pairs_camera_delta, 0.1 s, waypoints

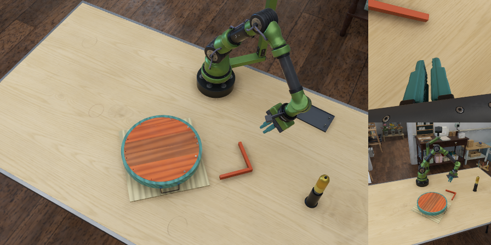R 318 21 1650, -41 41 82, -53 -83 15, 11. Camera 1468, -1 -56 -83

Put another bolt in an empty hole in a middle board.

position x=+68 y=-30 z=+29 rotation rx=+1.4 ry=+2.2 rz=-9.9 grip=+1
